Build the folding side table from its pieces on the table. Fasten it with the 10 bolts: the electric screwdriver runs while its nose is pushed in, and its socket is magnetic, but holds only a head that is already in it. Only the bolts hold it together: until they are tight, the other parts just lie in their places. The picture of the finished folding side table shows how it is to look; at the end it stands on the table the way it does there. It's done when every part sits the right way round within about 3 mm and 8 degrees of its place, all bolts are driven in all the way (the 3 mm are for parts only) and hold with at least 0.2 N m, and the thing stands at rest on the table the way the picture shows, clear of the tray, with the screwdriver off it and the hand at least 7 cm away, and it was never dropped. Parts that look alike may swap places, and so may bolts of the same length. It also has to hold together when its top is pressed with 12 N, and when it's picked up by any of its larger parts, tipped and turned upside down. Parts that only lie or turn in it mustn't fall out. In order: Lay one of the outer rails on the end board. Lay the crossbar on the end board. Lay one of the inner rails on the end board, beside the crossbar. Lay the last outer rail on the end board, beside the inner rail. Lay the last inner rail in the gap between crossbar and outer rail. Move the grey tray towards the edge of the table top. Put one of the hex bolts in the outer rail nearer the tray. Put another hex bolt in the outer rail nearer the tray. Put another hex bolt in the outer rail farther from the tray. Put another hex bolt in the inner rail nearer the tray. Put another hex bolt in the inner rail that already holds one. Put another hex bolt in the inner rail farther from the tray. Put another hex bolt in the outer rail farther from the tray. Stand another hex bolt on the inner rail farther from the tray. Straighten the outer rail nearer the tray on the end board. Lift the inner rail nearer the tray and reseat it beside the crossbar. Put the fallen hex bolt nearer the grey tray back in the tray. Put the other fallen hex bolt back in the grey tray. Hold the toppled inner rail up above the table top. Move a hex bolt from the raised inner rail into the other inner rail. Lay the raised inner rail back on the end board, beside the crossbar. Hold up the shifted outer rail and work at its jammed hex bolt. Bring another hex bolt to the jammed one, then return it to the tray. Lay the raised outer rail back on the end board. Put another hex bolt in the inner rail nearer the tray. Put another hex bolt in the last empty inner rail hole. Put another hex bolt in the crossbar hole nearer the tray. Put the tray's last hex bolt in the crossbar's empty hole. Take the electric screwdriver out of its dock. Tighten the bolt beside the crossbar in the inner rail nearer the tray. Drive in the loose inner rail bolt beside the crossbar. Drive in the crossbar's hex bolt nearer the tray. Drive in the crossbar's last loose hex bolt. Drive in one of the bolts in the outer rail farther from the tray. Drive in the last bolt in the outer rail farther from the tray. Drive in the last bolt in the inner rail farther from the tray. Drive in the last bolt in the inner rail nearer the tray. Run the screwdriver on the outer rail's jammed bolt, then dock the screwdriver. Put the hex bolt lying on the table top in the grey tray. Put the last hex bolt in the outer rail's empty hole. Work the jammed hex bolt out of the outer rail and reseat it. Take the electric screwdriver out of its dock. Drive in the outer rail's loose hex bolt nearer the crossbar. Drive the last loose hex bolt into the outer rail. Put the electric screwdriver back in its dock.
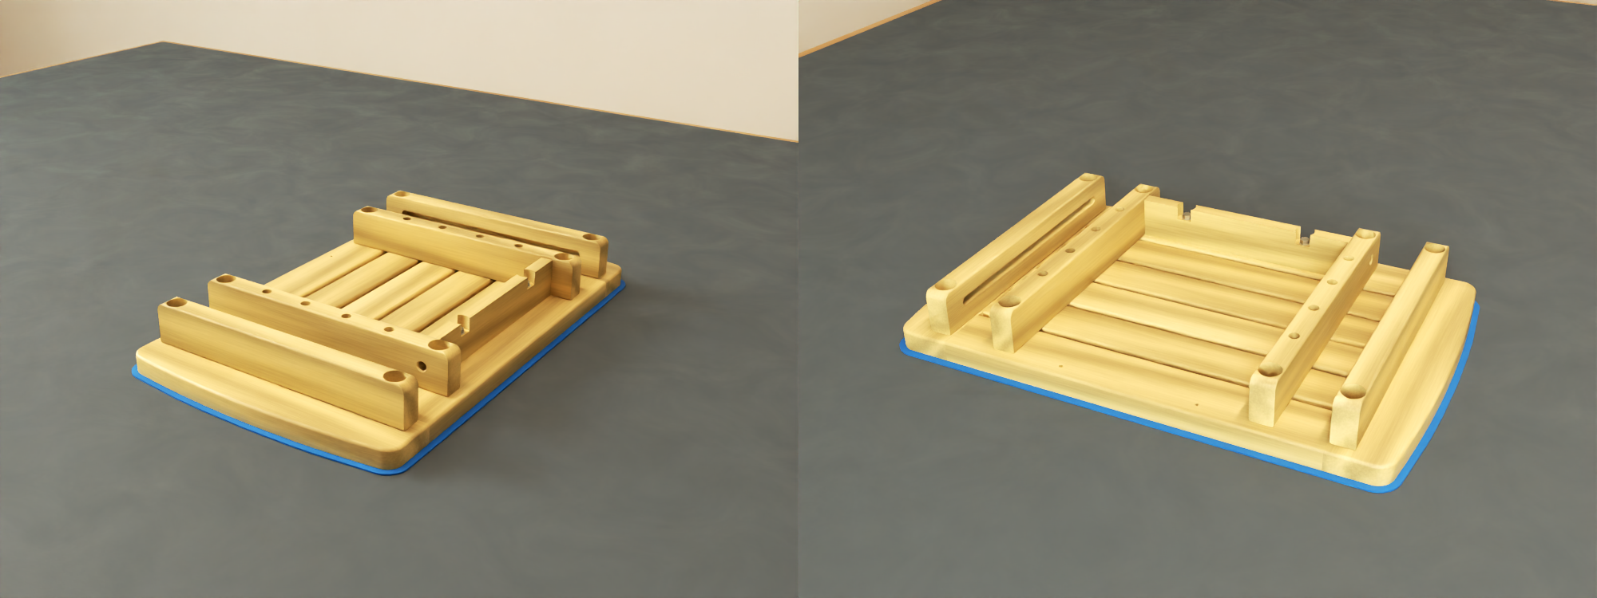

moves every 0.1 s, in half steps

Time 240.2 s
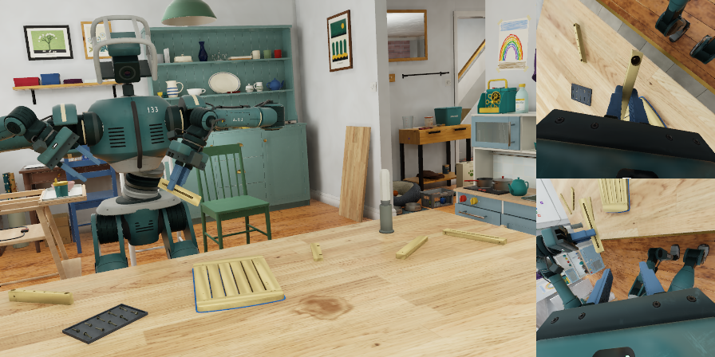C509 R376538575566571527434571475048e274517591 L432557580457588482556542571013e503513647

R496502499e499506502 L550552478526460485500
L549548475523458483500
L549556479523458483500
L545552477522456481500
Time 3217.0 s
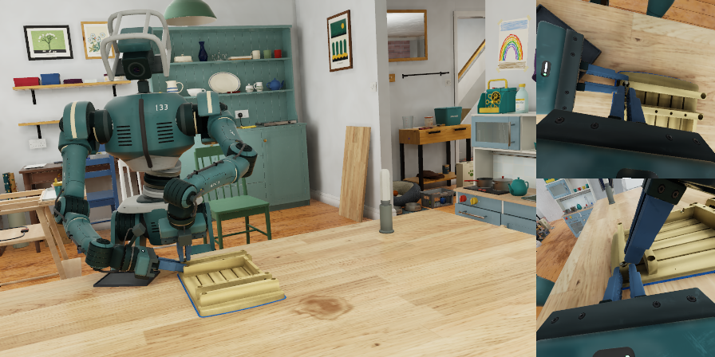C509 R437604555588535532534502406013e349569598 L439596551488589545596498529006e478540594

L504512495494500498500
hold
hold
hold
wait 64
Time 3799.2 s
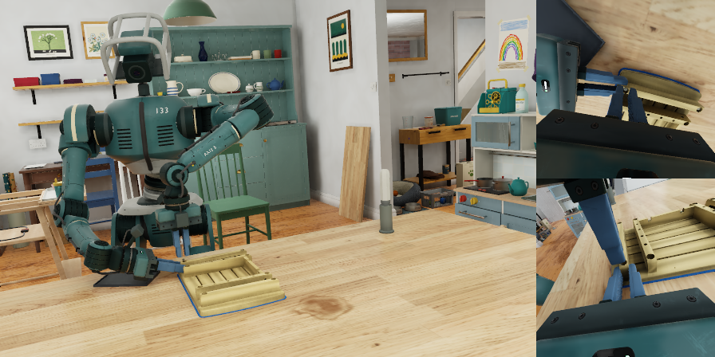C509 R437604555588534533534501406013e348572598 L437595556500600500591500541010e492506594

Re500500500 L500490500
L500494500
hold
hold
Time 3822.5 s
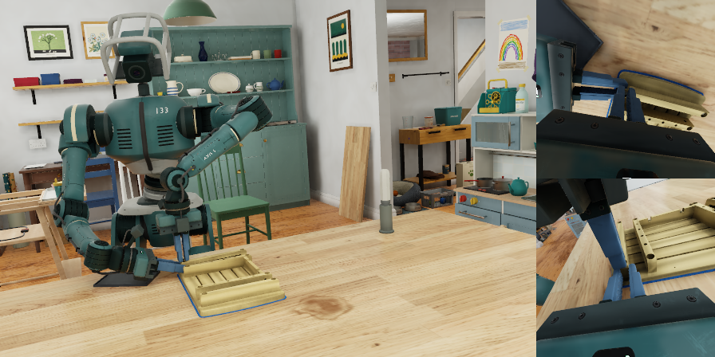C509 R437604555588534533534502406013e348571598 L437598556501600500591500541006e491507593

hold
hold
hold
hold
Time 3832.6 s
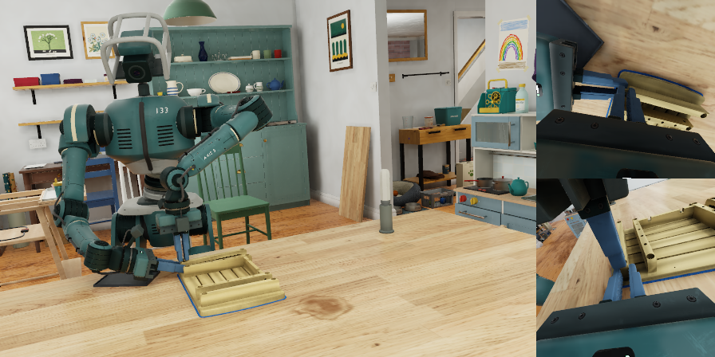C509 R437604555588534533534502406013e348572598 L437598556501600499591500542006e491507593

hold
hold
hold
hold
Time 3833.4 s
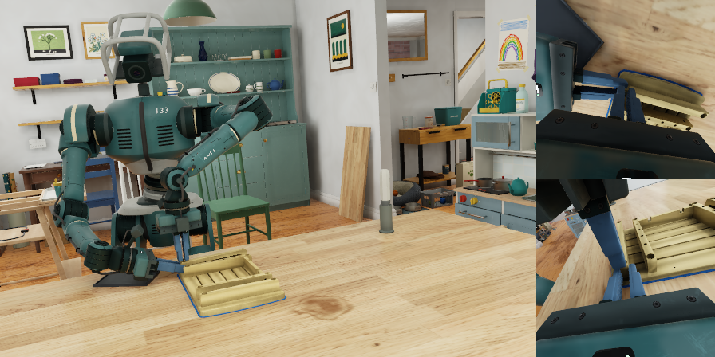C509 R437604555588533533534502406013e348572598 L437598556501600500591500542006e491507593

hold
hold
hold
hold
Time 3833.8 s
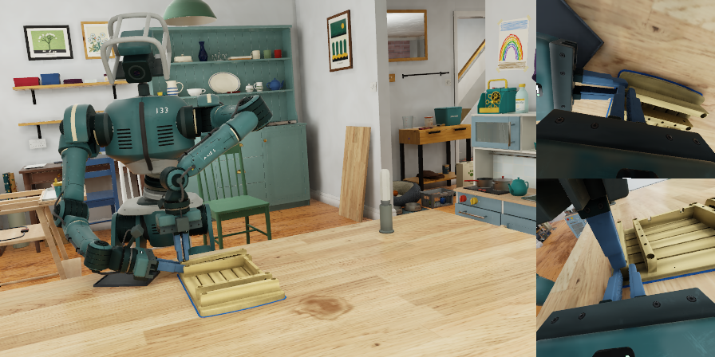C509 R437604555588534533534502406013e348572598 L437598556501600500591500542006e491507593

hold
hold
hold
hold
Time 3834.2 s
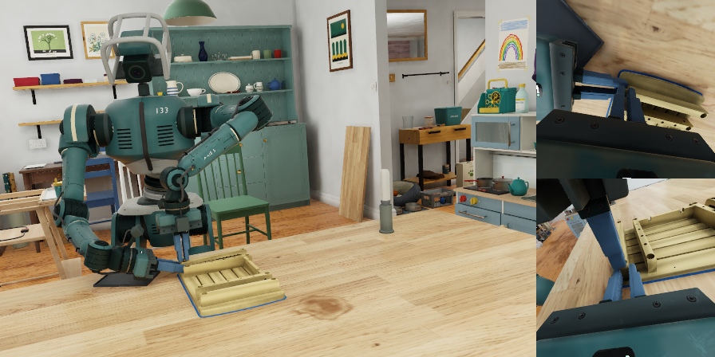C509 R437604555588534533534502406013e348572598 L437598556501600500591500542006e491507593

hold
hold
hold
hold
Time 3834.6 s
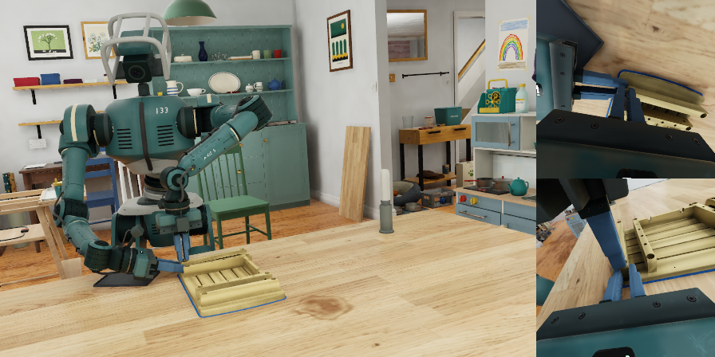C509 R437604555588534533534502406013e348572598 L437598556501600500591500542006e491507593

hold
hold
hold
hold
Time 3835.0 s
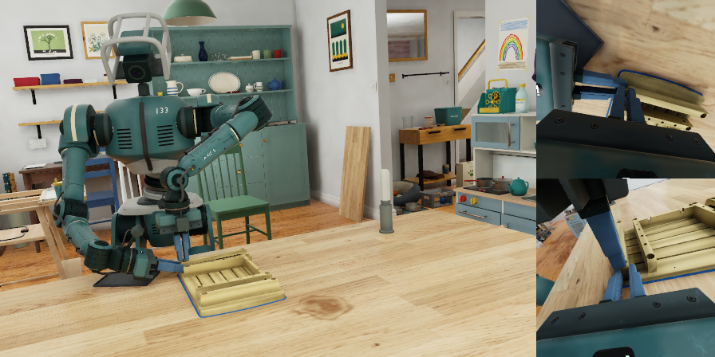C509 R437604555588534533534502406013e348572598 L437598556501600500591500542006e491507593

hold
hold
hold
hold
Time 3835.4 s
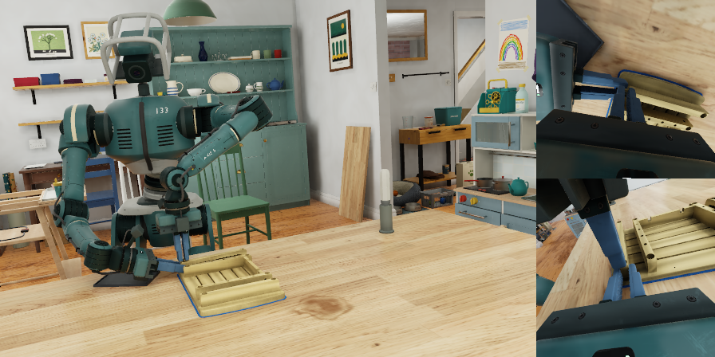C509 R437604555588534533534502406013e348572598 L437598556501600500591500542006e491507593

L500494500
hold
hold
hold
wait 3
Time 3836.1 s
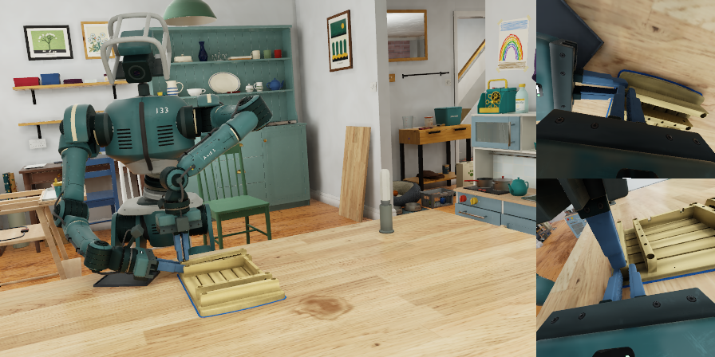C509 R437604555588533533534502406013e348572598 L437598556501600500591499542006e491507593

hold
hold
hold
hold
hold
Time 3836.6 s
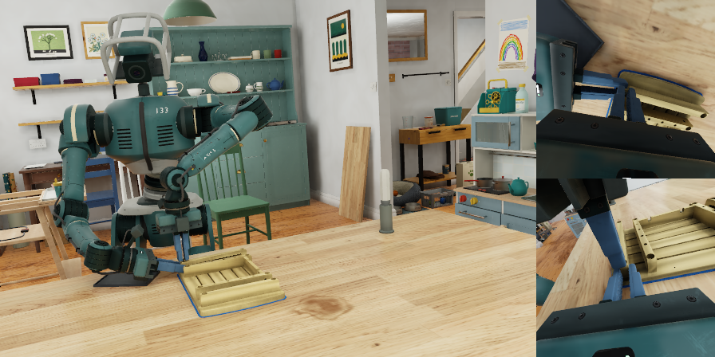C509 R437604555588534533534502406013e348572598 L437598556501600499591500542006e491507593

hold
hold
hold
hold
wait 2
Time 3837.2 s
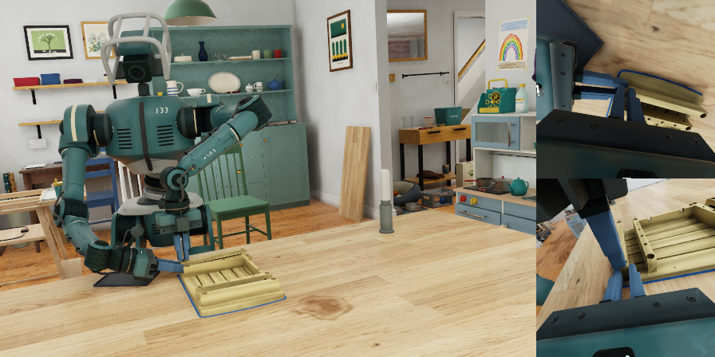C509 R437604555588534533534502406013e348572598 L437598556501600500591500542006e491507593

hold
hold
hold
hold
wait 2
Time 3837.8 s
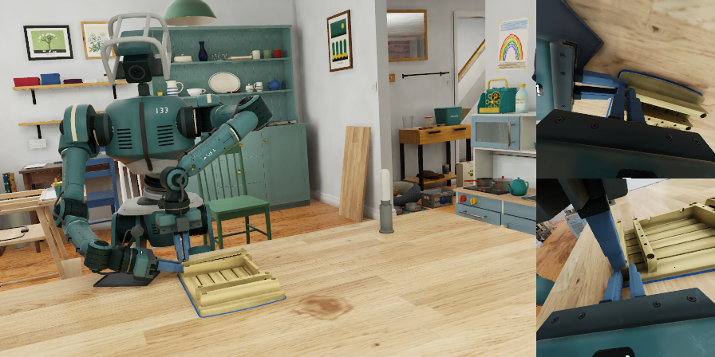C509 R437604555588534533534502406013e348572598 L437598556501600500591500542006e491507593

hold
hold
hold
hold
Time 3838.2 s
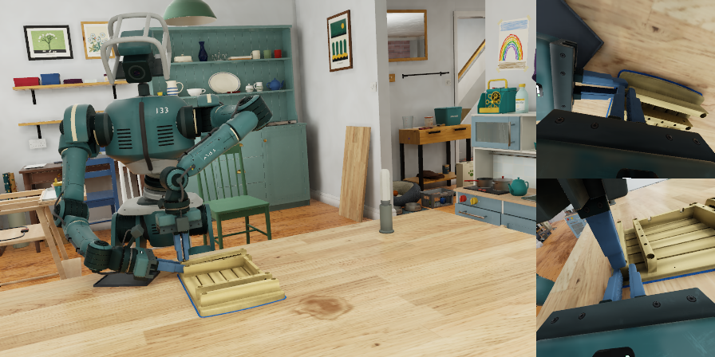C509 R437604555588533533534502406013e348572598 L437598556501600500591499542006e491507593

hold
hold
hold
hold
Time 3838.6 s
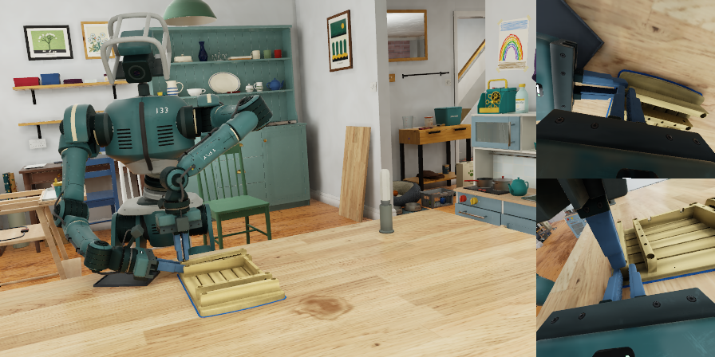C509 R437604555588533533534502406013e348572598 L437598556501600500591500542006e491507593

hold
hold
hold
hold
hold
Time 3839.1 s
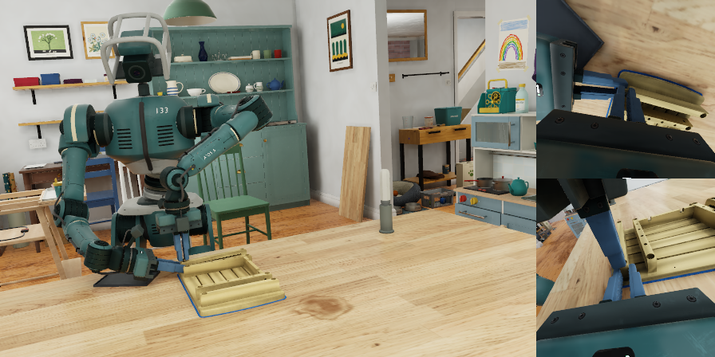C509 R437604555588534533534502406013e348572598 L437598556501600500591500542006e491507593

hold
hold
hold
hold
hold
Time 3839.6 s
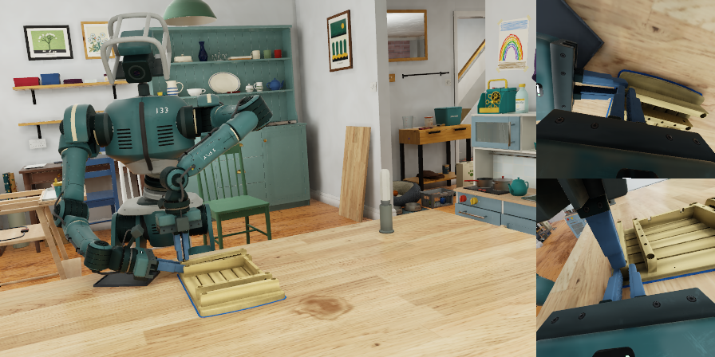C509 R437604555588534533534502406013e348572598 L437598556501600500591500542006e491507593

hold
hold
hold
hold
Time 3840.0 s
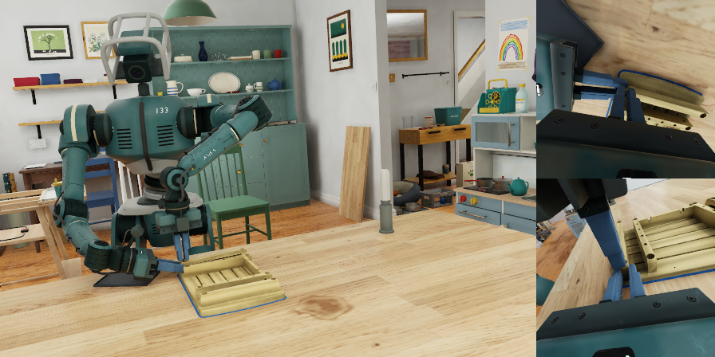C509 R437604555588534533534502406013e348572598 L437598556501600500591500542006e491507593

hold
hold
hold
hold
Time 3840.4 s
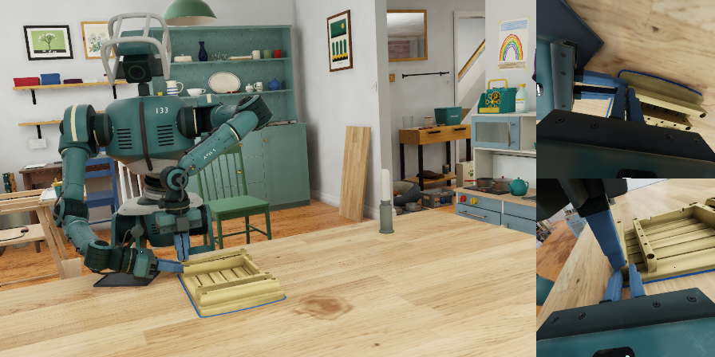C509 R437604555588534533534502406013e348572598 L437598556501600500591500542004e491507593

hold
hold
hold
hold
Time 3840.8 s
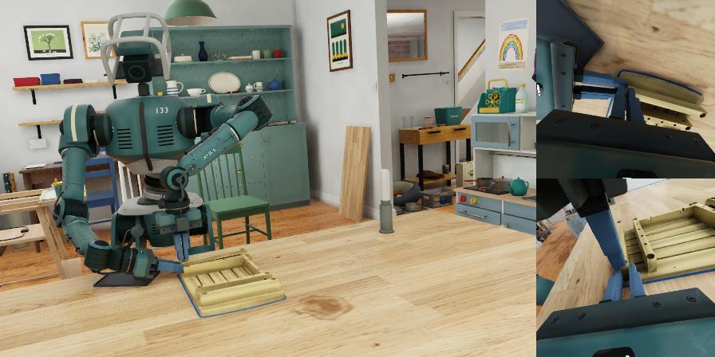C509 R437604555588534533534502406013e348572598 L437598556501600500591500542004e491507593

hold
hold
hold
hold
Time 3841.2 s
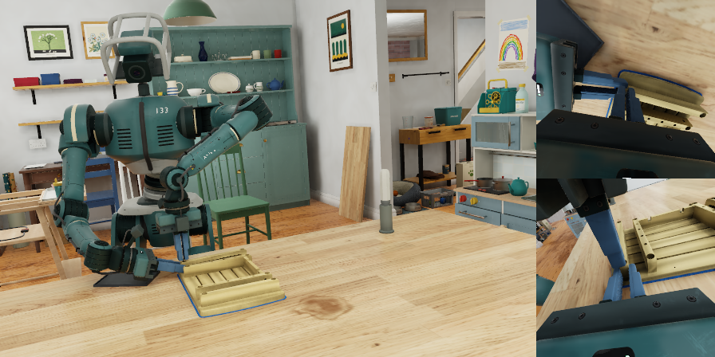C509 R437604555588534533534502406013e348572598 L437598556501600500591500542004e491507593

hold
L498496499
hold
hold
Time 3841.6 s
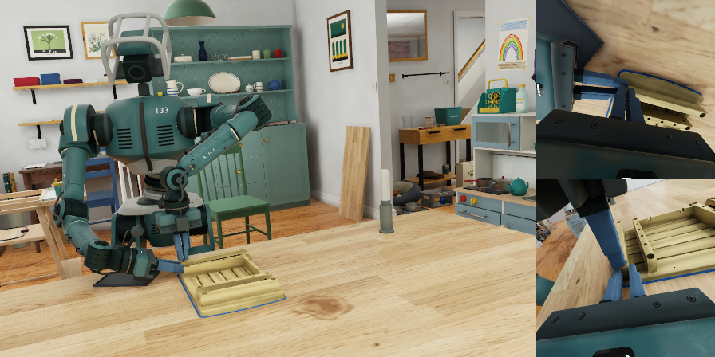C509 R437604555588534533534502406013e348572598 L437598556501600500591499542004e491507593

hold
hold
hold
hold
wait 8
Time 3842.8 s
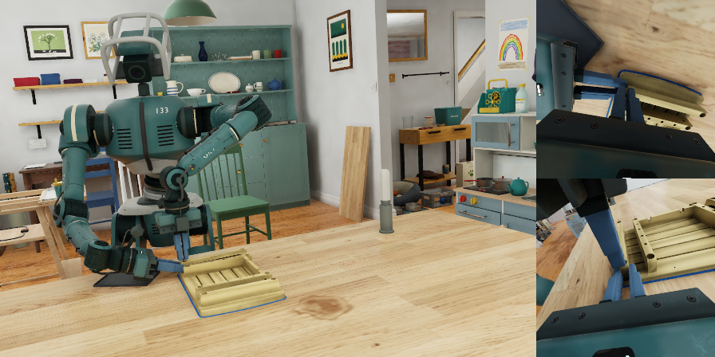C509 R437604555588533533534502406013e348572598 L437598556501600500591499542004e491507593

hold
hold
hold
hold
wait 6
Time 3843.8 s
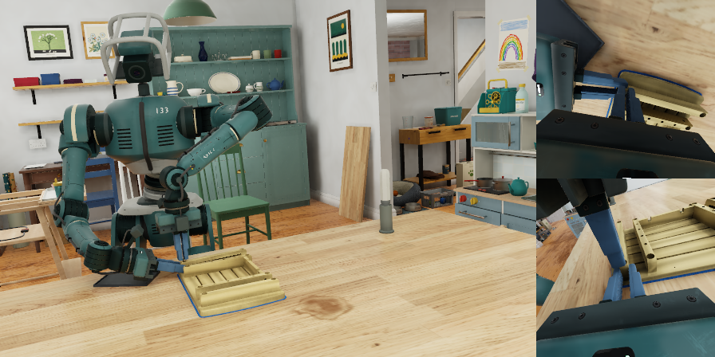C509 R437604555588533533534502406013e348572598 L437598556501600500591499542004e491507593

hold
hold
hold
hold
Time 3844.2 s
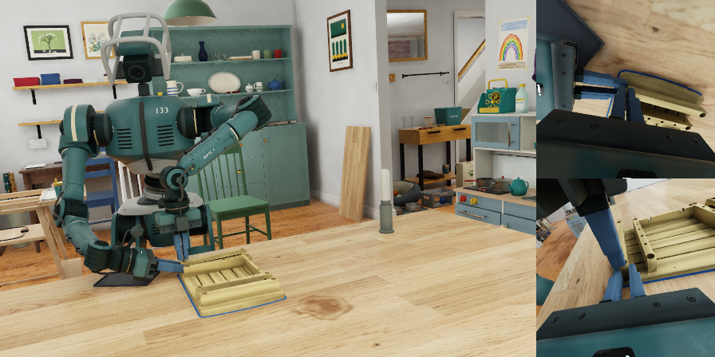C509 R437604555588534533534501406013e348572598 L437598556501600500591499542004e491507593

hold
hold
L501498498
L503500500500502500500
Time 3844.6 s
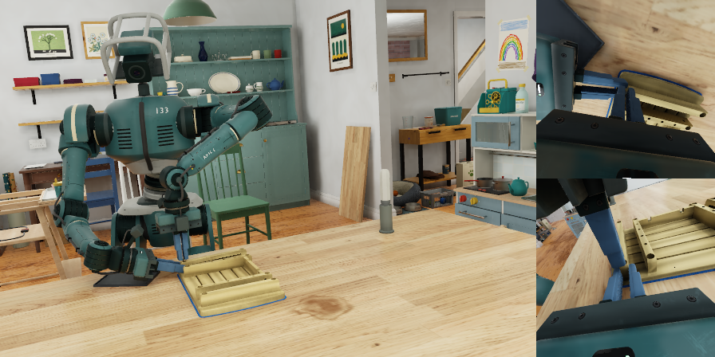C509 R437604555588533533534501406013e348572598 L437598556501600500591499542004e491507593

L503502500
hold
L503502500500500500515
L503502500500500500506
